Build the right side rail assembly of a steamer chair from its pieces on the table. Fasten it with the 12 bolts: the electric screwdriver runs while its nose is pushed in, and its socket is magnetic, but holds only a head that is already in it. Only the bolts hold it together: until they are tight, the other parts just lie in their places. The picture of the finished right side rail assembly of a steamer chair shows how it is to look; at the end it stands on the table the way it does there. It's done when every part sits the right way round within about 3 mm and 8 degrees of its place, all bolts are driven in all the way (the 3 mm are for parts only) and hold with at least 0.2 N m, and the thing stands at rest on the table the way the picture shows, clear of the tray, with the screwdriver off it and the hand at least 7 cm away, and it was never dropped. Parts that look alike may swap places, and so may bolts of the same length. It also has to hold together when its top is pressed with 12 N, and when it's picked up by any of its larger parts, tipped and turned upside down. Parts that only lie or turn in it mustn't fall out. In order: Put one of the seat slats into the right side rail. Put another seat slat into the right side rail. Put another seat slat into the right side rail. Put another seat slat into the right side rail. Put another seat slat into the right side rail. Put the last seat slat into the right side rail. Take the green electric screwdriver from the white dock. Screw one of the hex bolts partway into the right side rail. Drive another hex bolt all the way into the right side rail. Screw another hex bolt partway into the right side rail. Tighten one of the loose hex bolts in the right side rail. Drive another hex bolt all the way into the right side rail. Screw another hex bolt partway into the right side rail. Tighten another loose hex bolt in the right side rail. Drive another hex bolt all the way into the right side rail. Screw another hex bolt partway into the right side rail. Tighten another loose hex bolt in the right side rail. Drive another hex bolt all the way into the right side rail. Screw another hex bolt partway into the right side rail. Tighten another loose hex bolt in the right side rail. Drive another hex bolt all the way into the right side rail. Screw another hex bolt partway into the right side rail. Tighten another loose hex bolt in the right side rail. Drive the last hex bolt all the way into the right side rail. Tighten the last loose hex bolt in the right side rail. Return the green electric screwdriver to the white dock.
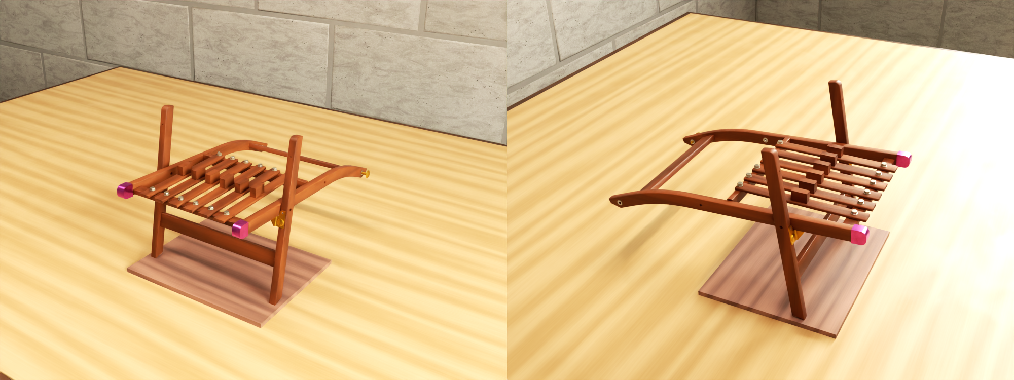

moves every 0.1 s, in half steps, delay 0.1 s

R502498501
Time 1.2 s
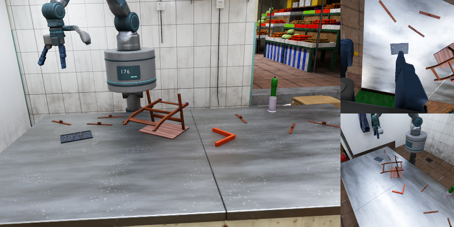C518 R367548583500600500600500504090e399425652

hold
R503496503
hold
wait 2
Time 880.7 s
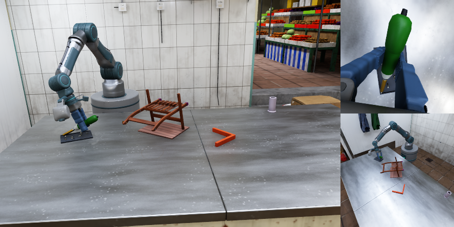C518 R390622565535594498502497400025e382509644

R499498502502498500500
R499498504508496498500
R499498506516492498500
R500500508520490499500
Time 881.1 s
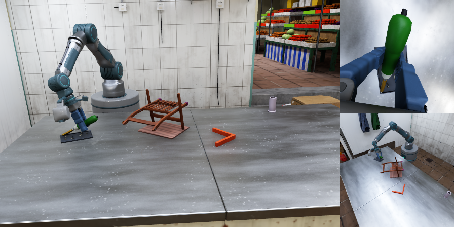C518 R390622565535594504505503400025e382511642

R502500508522488499500
R502500508522488499500
R502500508522490499500
R500500508520488499500
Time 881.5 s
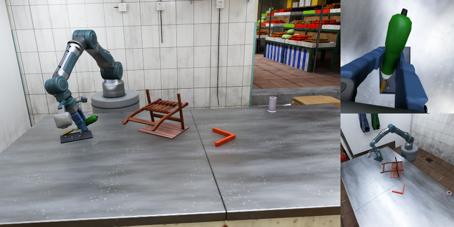C518 R390623566533592522512519403025e383520636

R500498508520488499500
R500498508522488499500
R500498508522488499500
R500498508522488499500
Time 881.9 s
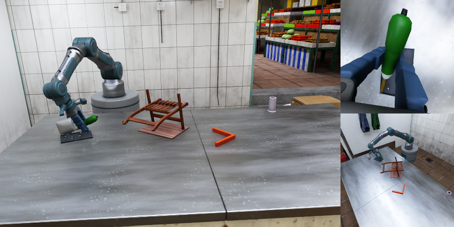C518 R390623568530587538519534408025e383530630

R500498508520490499500
R499498506514492499500
hold
hold
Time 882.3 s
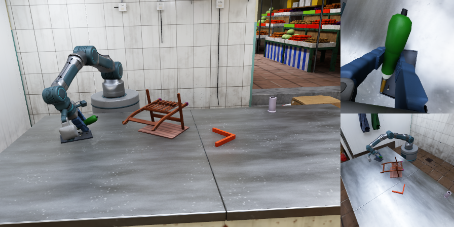C518 R390623568528583549524543413025e384538627

hold
R500498502
hold
hold
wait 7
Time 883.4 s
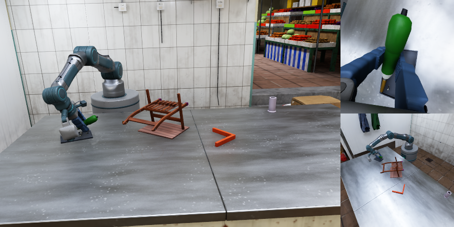C518 R390623569528583549524543413025e384538626

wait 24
R500496502
R502494501
R507490503
R513484501
R518478500
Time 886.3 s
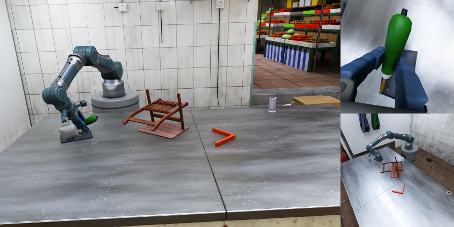C518 R391622568528583548524543413025e384537627

R524476496
R525478494
R525480492
R518484496
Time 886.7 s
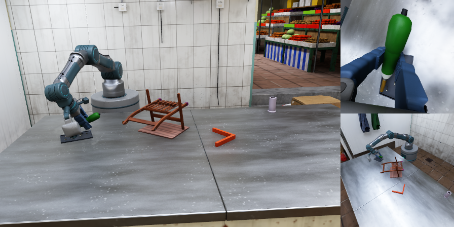C518 R395618567528583548524542413025e387537626

R510490500
hold
hold
hold
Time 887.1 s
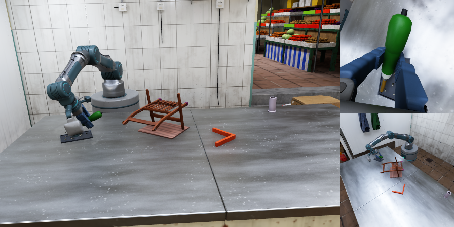C518 R397617566529583548524543413025e388537626

hold
hold
hold
hold
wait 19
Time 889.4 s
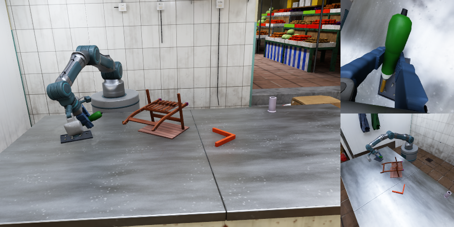C518 R397617566529583548524543413025e388537626

hold
hold
hold
hold
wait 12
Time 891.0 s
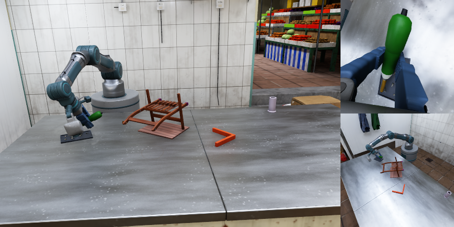C518 R397617566529583548524543413025e388537626

hold
hold
hold
hold
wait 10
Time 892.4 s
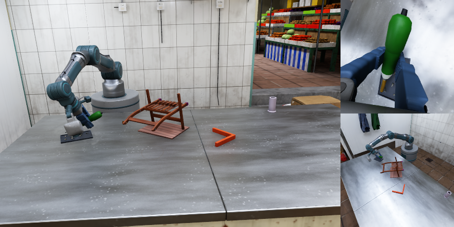C518 R397617566529583548524543413025e388537626

hold
hold
hold
hold
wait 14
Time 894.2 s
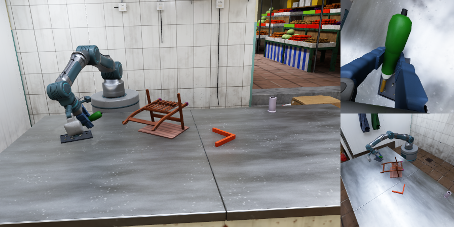C518 R397617566529583548524543413025e388537626

hold
hold
hold
hold
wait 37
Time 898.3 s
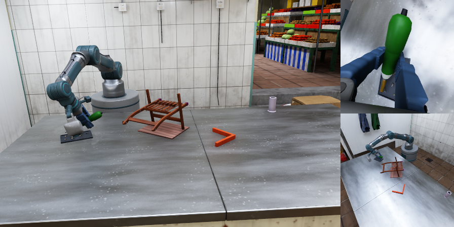C518 R397617566529583548524543413025e388537626

hold
hold
hold
hold
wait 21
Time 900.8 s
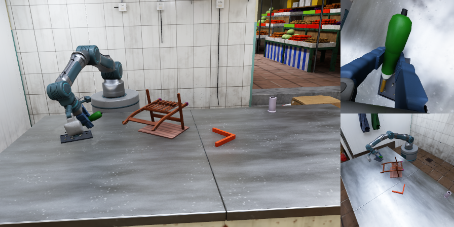C518 R397617566529583548524543413025e388537626

hold
hold
hold
hold
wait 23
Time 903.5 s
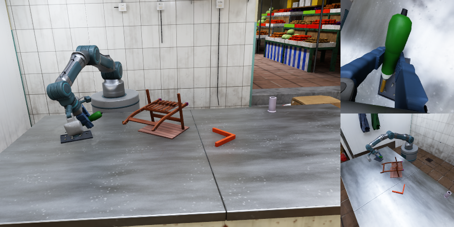C518 R397617566529583548524543413025e388537626

hold
hold
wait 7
R500488502
R500470502
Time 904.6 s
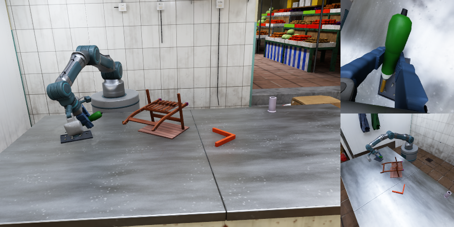C518 R397617566529583548524543413025e388537626

R509446502
R530426503497500497500
R552414502495500489500
R568408502495502477500
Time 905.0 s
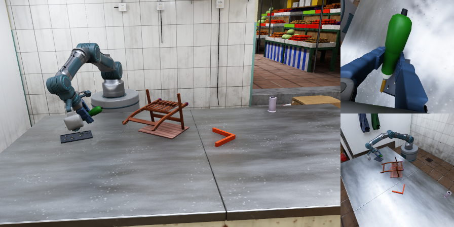C518 R401607566530583547525541412025e390531629

R579412502492502467500
R584416501491504461500
R591420501491506461500
R595424500491508461500
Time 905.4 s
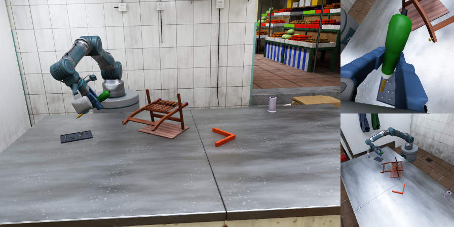C518 R414592566546578543531531410025e391524632

R597426500491508461500
R598428499493510463500
R598430499493512463500
R598430499493514463500
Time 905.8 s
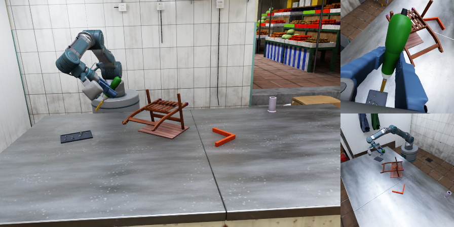C518 R436576566569564534532516407025e395516638

R600432497494516464500
R601436495494516466500
R605440494496518466500
R605442494496520466500
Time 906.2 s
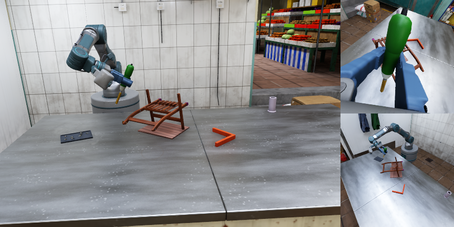C518 R457563565585547524525505403025e400510642

R605444492498524466500
R604448490498526466500
R600454489500526467500
R592464489501528469500
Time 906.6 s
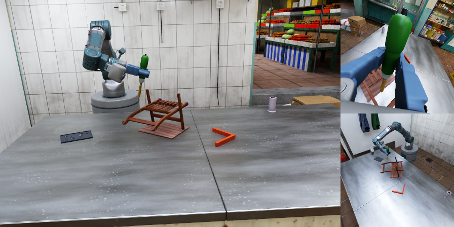C518 R476554563595528511512500401025e404506646

R578484490502526473500
R562516494502518483500
R543544498
R520558499501502498500
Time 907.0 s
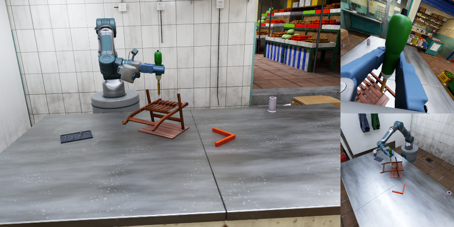C518 R492551561599511496496500400025e411504649

R504554501
R497540503
R497526503
hold
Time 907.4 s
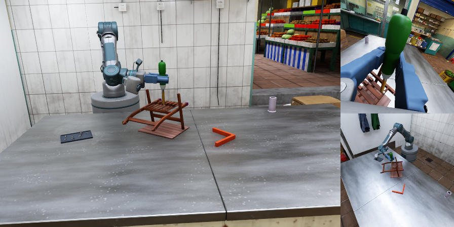C518 R495563560599510495495501400025e413509645

hold
hold
hold
hold
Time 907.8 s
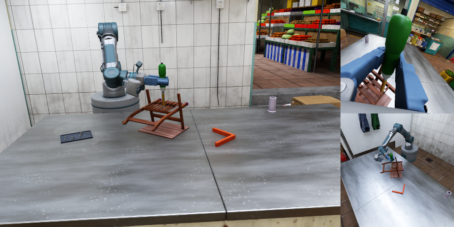C518 R495564560599510495495501400025e413509645

R499498502
hold
hold
hold
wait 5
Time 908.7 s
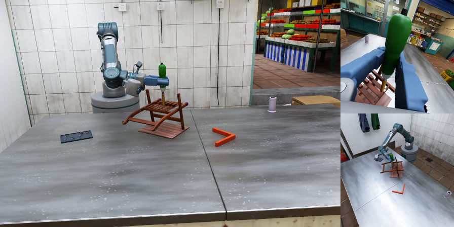C518 R495564560599510495495501400025e413509644

hold
hold
hold
hold
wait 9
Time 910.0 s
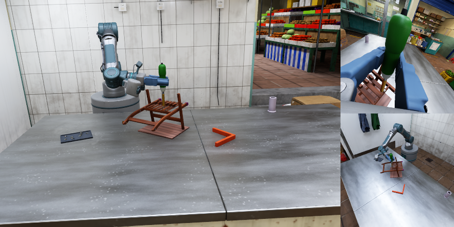C518 R495564560599510495495501400025e413509644

hold
hold
hold
hold
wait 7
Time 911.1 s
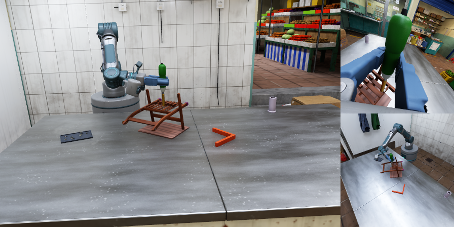C518 R495564560599510495495501400025e413509644

hold
hold
hold
hold
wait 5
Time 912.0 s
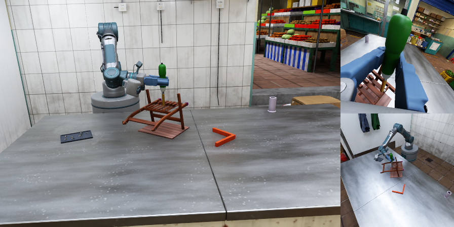C518 R495564560599510495495501400025e413509644

hold
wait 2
R494498501
R490502502
R490506502
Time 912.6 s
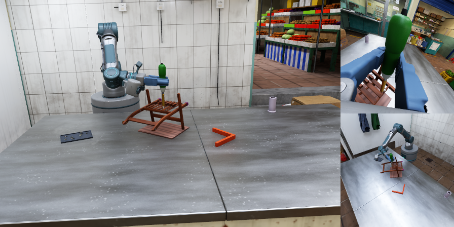C518 R495564560599510495495501400025e413510644

R494506501
hold
hold
hold
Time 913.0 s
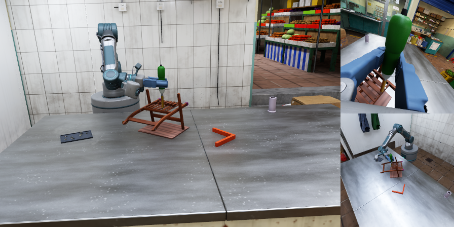C518 R494566560599510495495501400025e413510644

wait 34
R497496503
R497498503
R497502503
R499502502
R499500502
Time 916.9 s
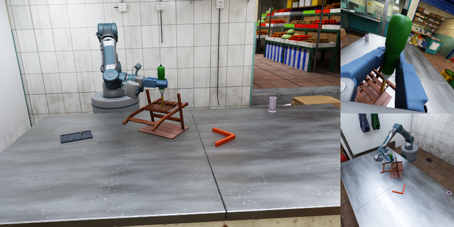C518 R494567560599510495495501400025e413510643

hold
R497496505
R495496505
hold
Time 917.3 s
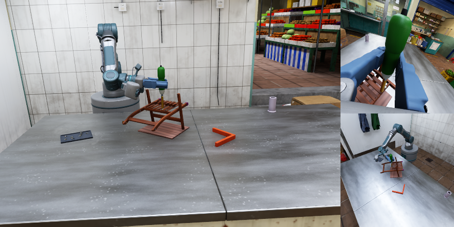C518 R494567560599510495495501400025e413510643

R497498503
R499500502
R499500502
R499500502
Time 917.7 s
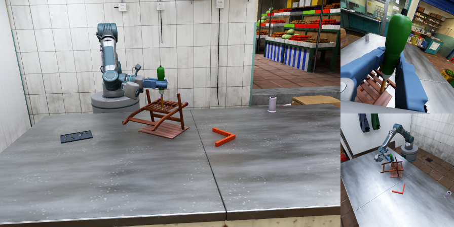C518 R493567561599510495495501400025e413510643

R499500502
R499500502
R499500502
R499502502
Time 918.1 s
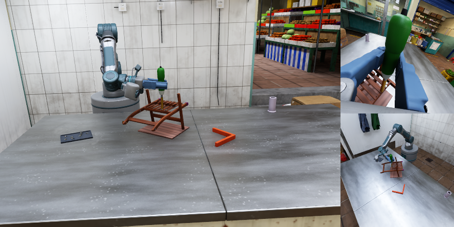C518 R493568561599510495495501400025e413511643

R499496502
hold
hold
hold
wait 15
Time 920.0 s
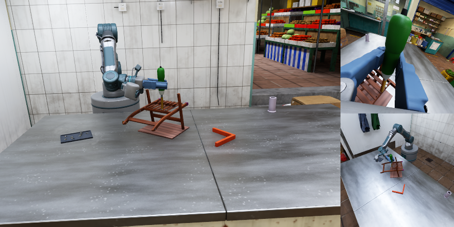C518 R493568561599510495495501400025e413511643

hold
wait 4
R497496503
hold
R495496503
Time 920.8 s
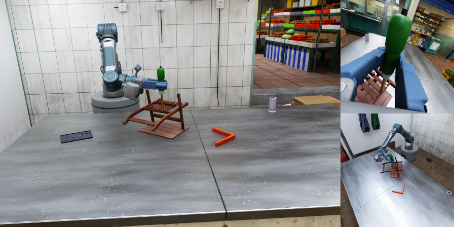C518 R493568561599510495495501400025e413511643

hold
hold
R499498502
hold
